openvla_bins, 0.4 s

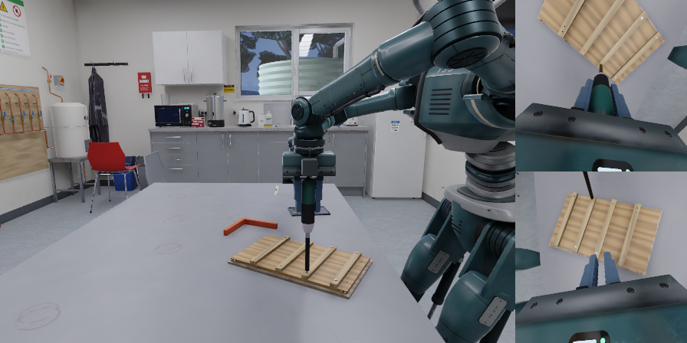R 127 94 966, -4 90 -44, -100 -1 7, 13. L 112 77 745, 2 98 20, 100 0 -8, 30. Base. Camera 404, -1 -98 -19

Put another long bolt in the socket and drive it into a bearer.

128 128 128 128 128 128 29 129 132 128 128 128 128 0 128 128 128
